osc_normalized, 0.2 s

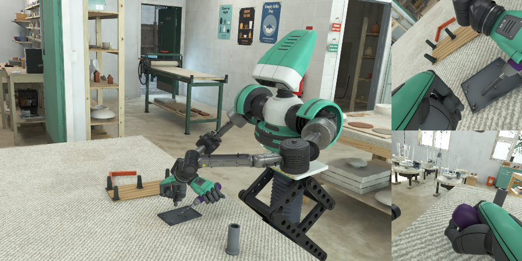R 366 35 41, -52 29 -81, -2 94 35, 0, tips 35 63 103, 19 35 71, 6 36 68, -9 33 63, -22 32 60. L 583 68 93, 0 0 -100, -15 99 0, 0, tips 21 -44 81, 17 -47 124, 6 -43 74, -10 -40 66, -22 -39 60. Base. Camera 1120 1154 686, -47 -84 -25, -88 48 5

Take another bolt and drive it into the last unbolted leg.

[-0.035, -0.008, 0.016, 0.000, 0.000, 0.000, 1.00, 0.000, 0.000, 0.000, 0.000, 0.000, 0.000, 0.000, 0.000, 0.000, 0.002, -0.006, -0.006, 0.000, 0.000, 0.000, 0.000, 0.000, 0.000, 0.000, 0.000, 0.000, 1.00, 0.000, 0.000, 0.000, 0.000, 0.000, 0.000, 0.000, 0.000, 0.000, 0.000, 0.000, 0.000, 0.000, 0.000, 0.000, 0.000, 0.000, 0.000]
